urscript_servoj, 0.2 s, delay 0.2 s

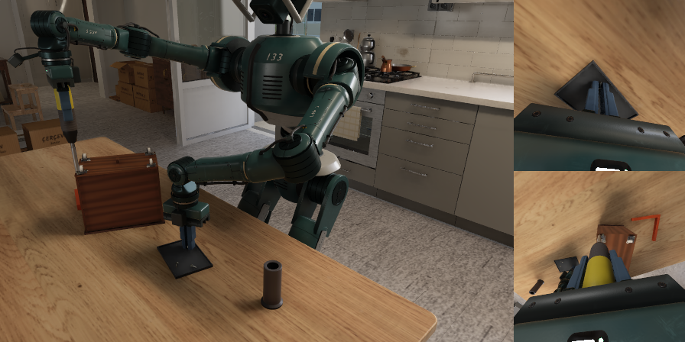R joints 105 21 -94 51 -80 100 40, 600 -190 346, 0 0 -100, -17 -99 0, 37. L joints 66 23 -95 90 -113 76 97, 430 64 15, 0 1 -100, -43 90 0, 6. Torso joints 409. Base. Camera 881 823 577, -62 -68 -38, -74 67 1
servoj([1.8291, 0.3710, -1.6336, 0.8980, -1.4001, 1.7453, 0.7056]) # right
rq_move(169) # right
servoj([1.1522, 0.3941, -1.6625, 1.5667, -1.9748, 1.3246, 1.6893]) # left
rq_move(241) # left
set_torso([0.409])
set_base([0.000, 0.000, 0.0000])

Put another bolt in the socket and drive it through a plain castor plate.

servoj([1.8321, 0.3723, -1.6325, 0.9016, -1.3991, 1.7480, 0.7083]) # right
rq_move(253) # right
servoj([1.1684, 0.3838, -1.6507, 1.5472, -1.9539, 1.3408, 1.6725]) # left
rq_move(255) # left
set_base([0.000, 0.000, -0.0002])
